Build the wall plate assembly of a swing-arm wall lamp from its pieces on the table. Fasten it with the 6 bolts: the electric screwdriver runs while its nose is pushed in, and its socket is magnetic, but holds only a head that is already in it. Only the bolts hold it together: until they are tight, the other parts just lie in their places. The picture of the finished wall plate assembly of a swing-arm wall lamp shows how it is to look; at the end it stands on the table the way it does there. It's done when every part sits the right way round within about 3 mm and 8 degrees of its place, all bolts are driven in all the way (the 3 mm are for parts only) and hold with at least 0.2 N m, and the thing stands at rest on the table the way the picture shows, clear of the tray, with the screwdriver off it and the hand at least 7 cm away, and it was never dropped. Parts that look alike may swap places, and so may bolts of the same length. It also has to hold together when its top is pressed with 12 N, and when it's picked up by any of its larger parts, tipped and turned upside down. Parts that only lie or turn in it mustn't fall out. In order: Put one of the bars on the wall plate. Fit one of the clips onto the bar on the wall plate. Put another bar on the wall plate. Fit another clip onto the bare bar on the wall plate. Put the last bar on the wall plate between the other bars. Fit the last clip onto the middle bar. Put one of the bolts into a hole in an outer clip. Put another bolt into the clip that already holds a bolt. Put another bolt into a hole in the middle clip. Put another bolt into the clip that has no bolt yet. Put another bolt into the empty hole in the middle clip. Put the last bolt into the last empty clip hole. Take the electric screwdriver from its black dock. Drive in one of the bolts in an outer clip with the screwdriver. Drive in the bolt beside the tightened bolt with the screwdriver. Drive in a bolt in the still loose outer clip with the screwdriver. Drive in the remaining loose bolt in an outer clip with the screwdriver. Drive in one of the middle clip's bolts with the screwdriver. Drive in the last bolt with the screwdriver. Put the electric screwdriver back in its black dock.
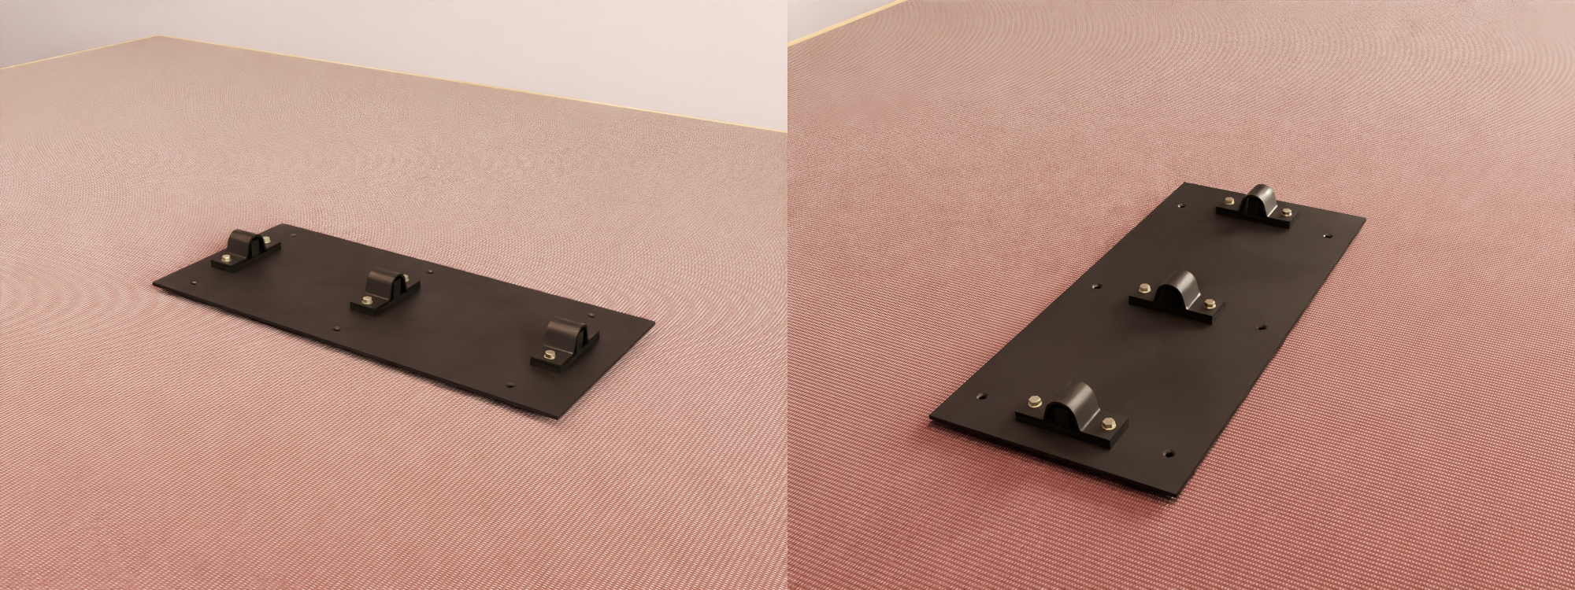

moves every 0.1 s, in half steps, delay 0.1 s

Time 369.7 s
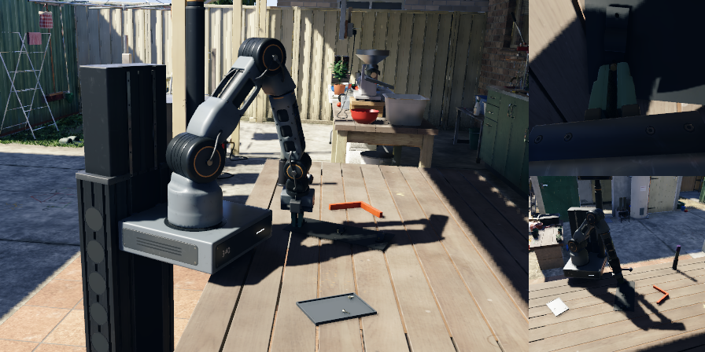C514 R533637637506596526598500479006e502512602

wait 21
R499500502
hold
R497500501
hold
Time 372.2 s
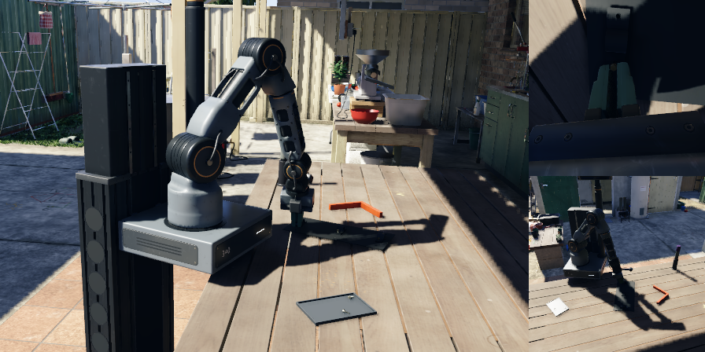C514 R533637638506596526598500479006e502512602

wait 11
R503500499
hold
hold
hold
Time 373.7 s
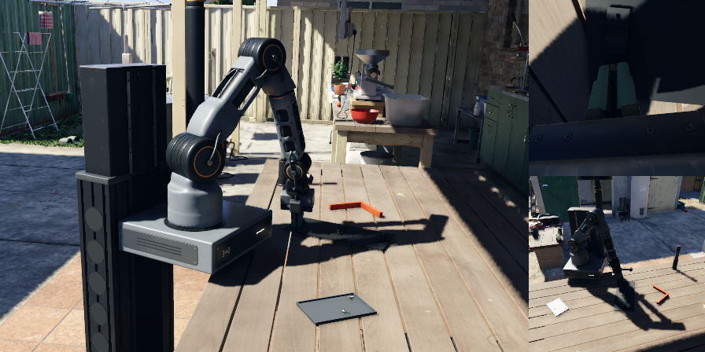C514 R533637638506596526598500479006e502512602

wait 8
R500504500
R500508500
R500508500e498510499
hold
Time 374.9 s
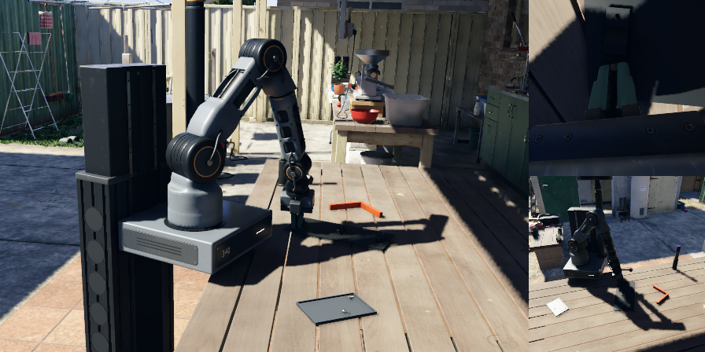C514 R533638638506596526598500479006e502513603

hold
hold
hold
hold
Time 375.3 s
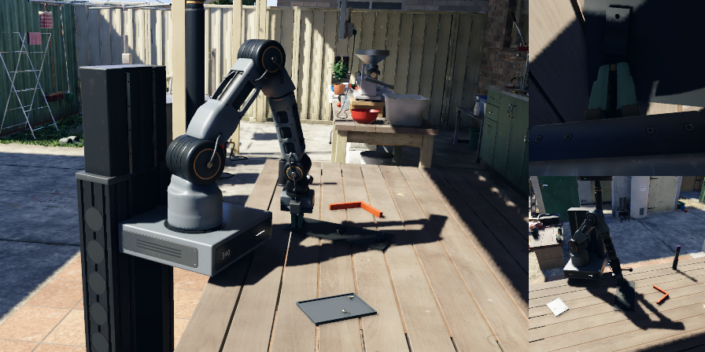C514 R533638638506596526598500479006e502513602

hold
hold
hold
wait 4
R500500500
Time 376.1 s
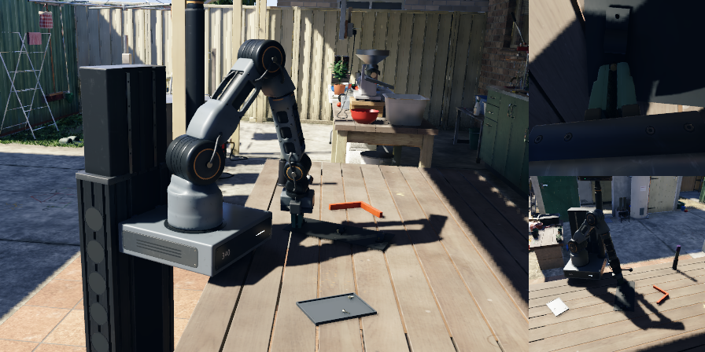C514 R533638638506596526598500479006e502513602

R500494500e503492502
R500492500
hold
hold
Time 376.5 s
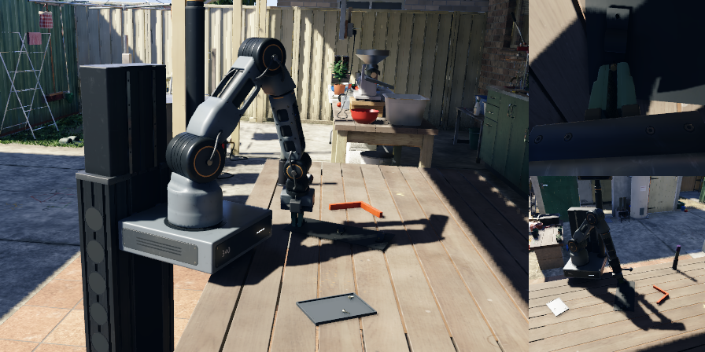C514 R533637638506596526598500479006e502512602

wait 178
R499500502
hold
hold
hold
hold
hold
hold
hold
hold
hold
hold
hold
hold
R501500498499500497500
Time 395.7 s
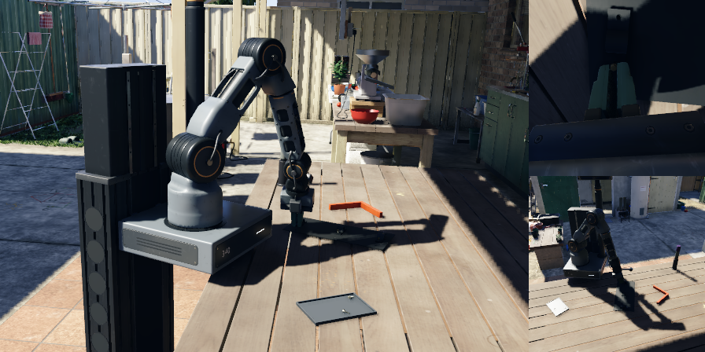C514 R533637638506596526598500479006e502512602

R501500498499500495500
hold
hold
hold
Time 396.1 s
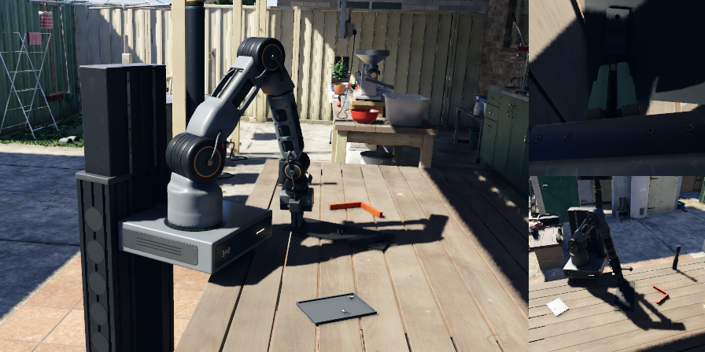C514 R533637638508596525598497479006e501512603

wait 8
R500502500
R500508500
R500512500e500512500
R500510500
hold
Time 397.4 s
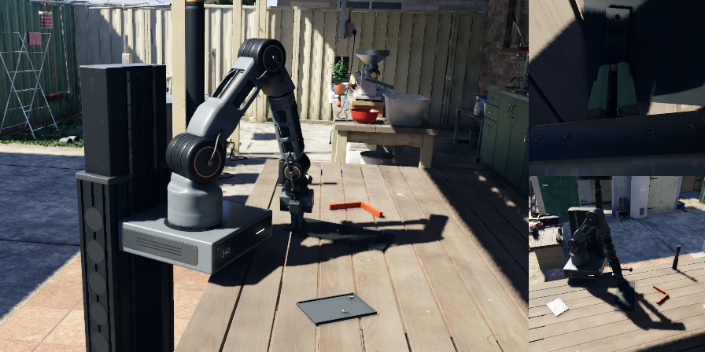C514 R533638638508596525598497479006e502513603

hold
hold
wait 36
R500498500500500500514
R500498500500500500510
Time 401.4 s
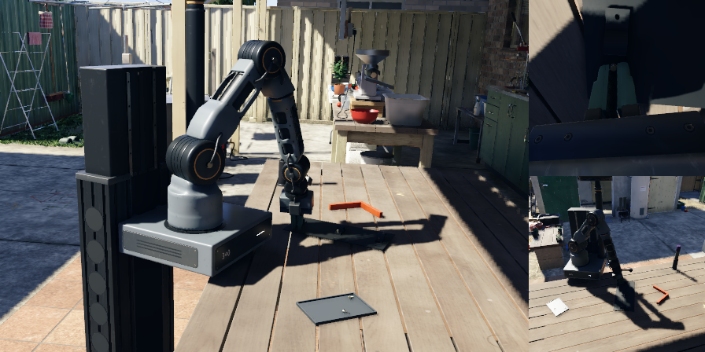C514 R533639638508596525598497479006e502514603

R500500500
hold
hold
hold
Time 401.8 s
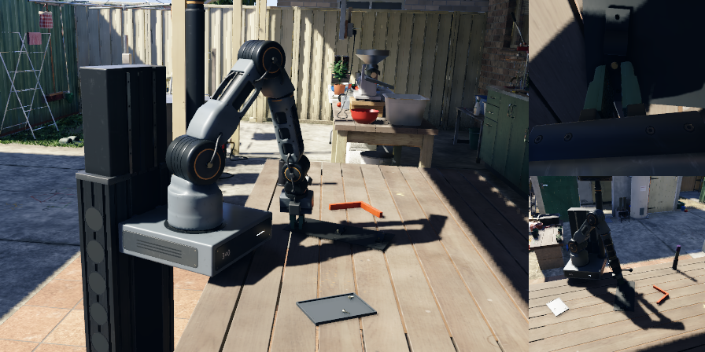C514 R533639638508596525598497479016e502514603

hold
R500492500
R500484500500500500508
R500468500504500498500
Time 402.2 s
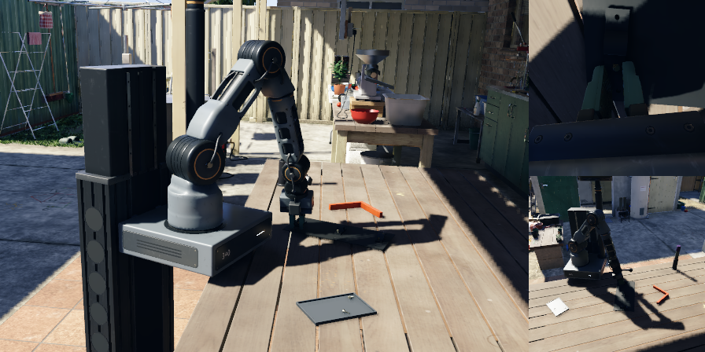C514 R533639638508596525598497479016e501513603

R502454497506502494500
R512434491513520494500
R522420485522538499500
R532422472528554504500
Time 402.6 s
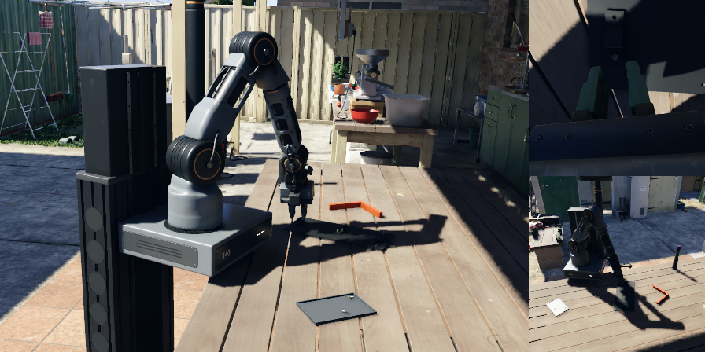C514 R534629637513595530596495473024e495507597

R539434460529564510500
R546448453529568514500
R548454449529568517500
R547460444531566518500
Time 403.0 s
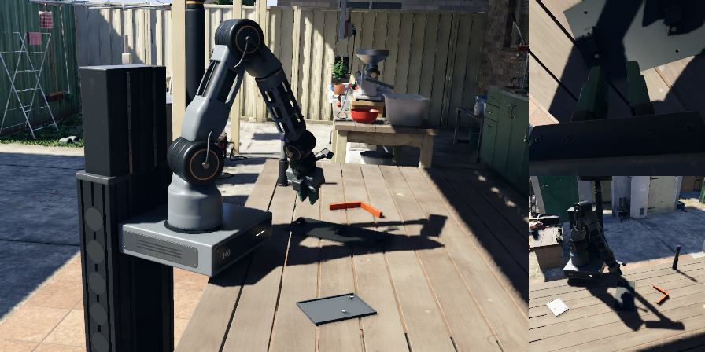C514 R542614629523588541575510435024e487501585

R545466438531566518500
R544472436531566518500
R543476435531566518500
R538480430531566518500
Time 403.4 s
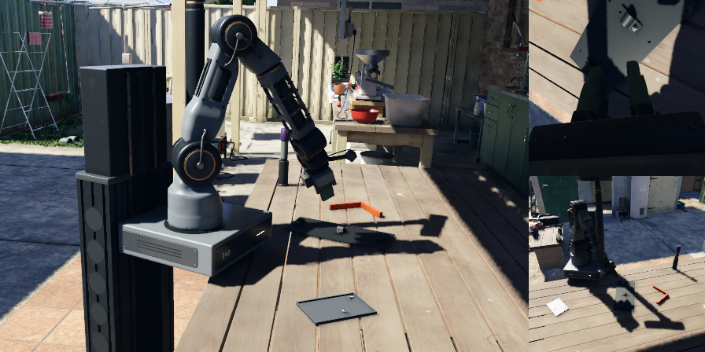C514 R551607617533582547533536413024e485499578

R537482424534564517500
R535486423535564516500
R533490424535564516500
R528492419537564517500
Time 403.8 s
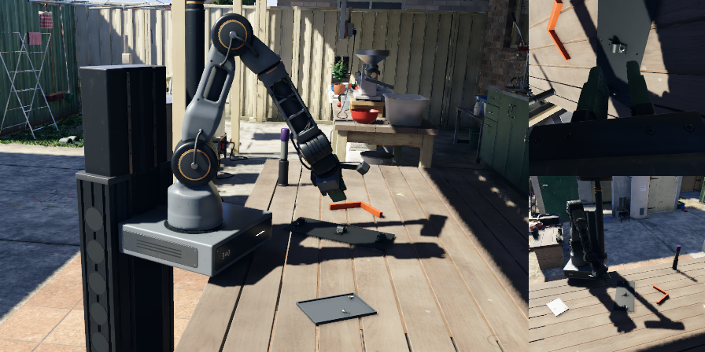C514 R559603601546575548486559421024e484499574

R526494416538562515500
R523496412539562513500
R519498412540562511500
R515500411541562510500
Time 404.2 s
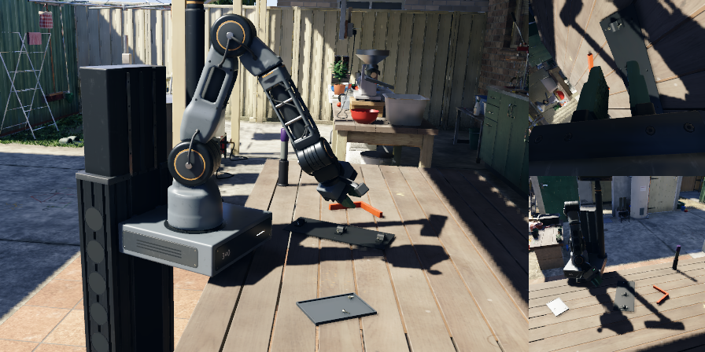C514 R565602583559568543448573455024e486500569

R510502411542562508500
R507504409542562508500
R501506406543562506500
R498508404544562505500
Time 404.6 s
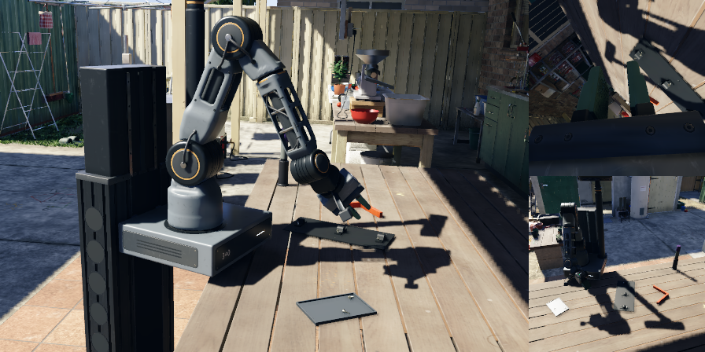C514 R567602564572561533434575507024e488501563

R495512402543560502500
R489514403544560500500
R483520407544562500500
R476526410545560498500
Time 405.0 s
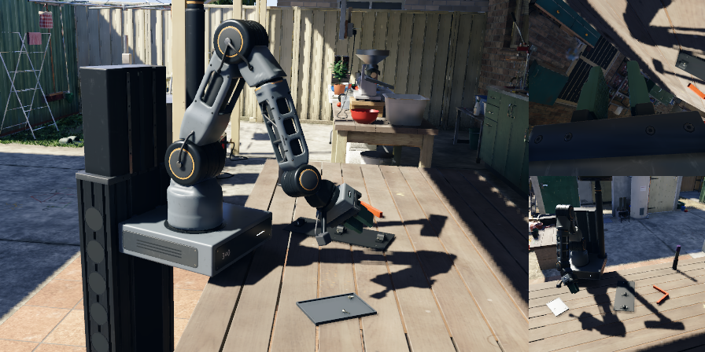C514 R566605544582554517447562558024e490503556

R475534411544560496500
R472540412544560496500
R470546416545560494500
R467556421545560494500
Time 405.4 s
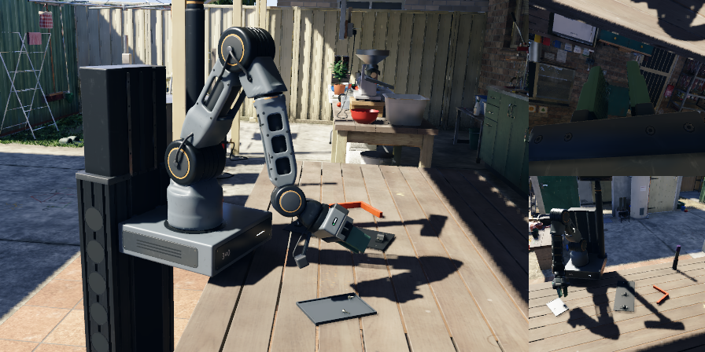C514 R561612525586550496482537591024e494508546

R468568428542558495500
R475580448536546498500
R483586469529530503500
R492564486517516503500
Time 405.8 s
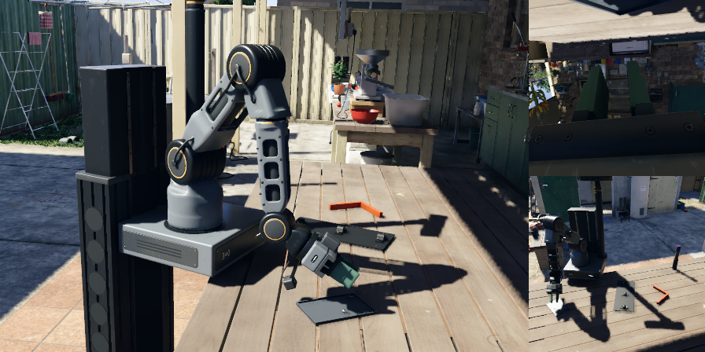C514 R554625510583551477522507597024e500517534

R498534496
R499512502
hold
hold
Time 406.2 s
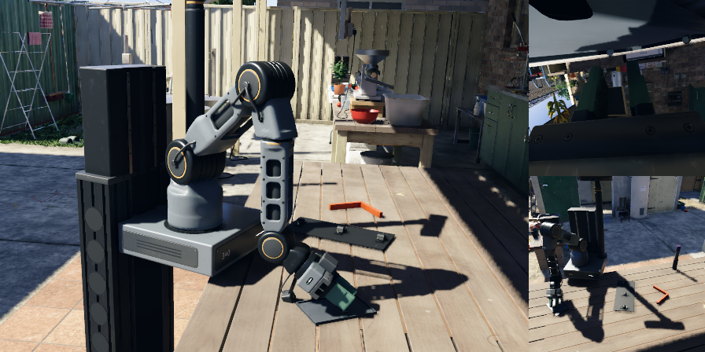C514 R553635508581554476529500596024e504524529

hold
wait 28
R501502498500508500496
R500506496502528501500
R498506496502530501500
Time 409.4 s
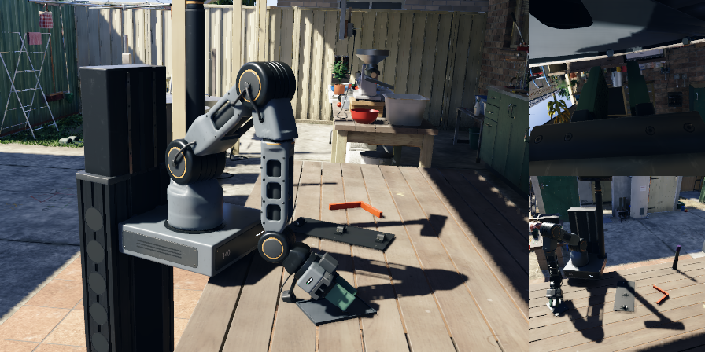C514 R553635508580554474531500595024e505524530

R498502499500516500506
R498500499
hold
hold
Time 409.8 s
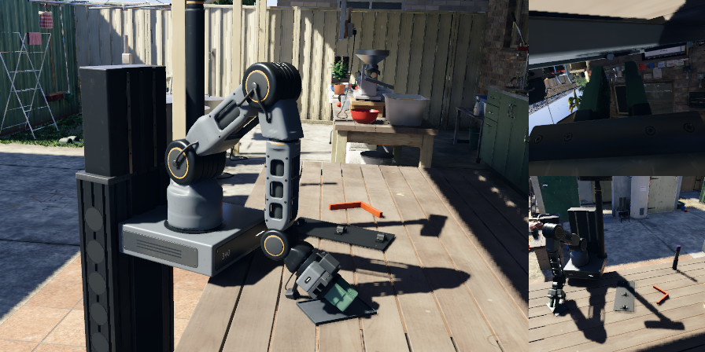C514 R553635508576554464543500590020e508524532

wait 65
R498502499500496500500
R497510498500482500500
R495516497500472500500
R495516497500478500500
